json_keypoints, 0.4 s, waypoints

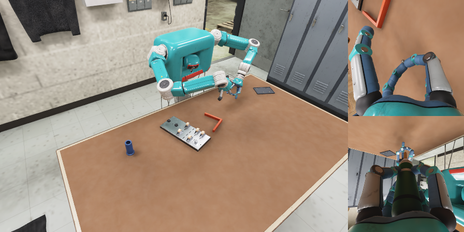R 468 -45 246, -23 73 -64, -88 13 46, 28, tips 0 -21 122, 22 0 122, 0 20 123, -19 0 122. L 412 123 88, 16 -62 -76, -99 -8 -14, 0, tips 0 5 111, 75 0 121, 0 -5 111, -76 0 121. Base. Camera 1071 -954 895, -60 48 -65, 63 78 0
{"right": {"points": [495.5, -133.2, 323.1, 488.7, -48.4, 235.2, 446.8, -42.4, 257.1], "thumb": [0.0, -21.4, 121.5], "index": [21.6, 0.0, 122.0], "middle": [0.0, 19.6, 122.9], "ring": [-19.4, 0.0, 122.0]}, "left": {"points": [391.9, 197.4, 180.2, 401.7, 121.9, 86.9, 421.4, 123.5, 89.8], "thumb": [0.0, 5.0, 110.8], "index": [75.5, 0.0, 121.4], "middle": [0.0, -5.5, 111.0], "ring": [-75.7, 0.0, 121.4]}, "base": [0.0, 0.0, 0.000]}

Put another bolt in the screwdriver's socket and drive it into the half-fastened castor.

{"right": {"points": [494.6, -133.3, 324.8, 483.1, -45.1, 242.6, 451.8, -46.1, 252.5], "thumb": [0.0, 9.6, 99.5], "index": [-21.4, -6.0, 85.0], "middle": [1.0, -21.4, 88.0], "ring": [20.7, -6.0, 88.9]}, "left": {"points": [407.4, 166.2, 207.3, 416.9, 90.7, 113.9, 436.6, 92.4, 116.7], "thumb": [0.0, -0.8, 106.5], "index": [75.8, 0.0, 121.3], "middle": [0.0, 4.2, 103.6], "ring": [-75.5, 0.0, 121.5]}}
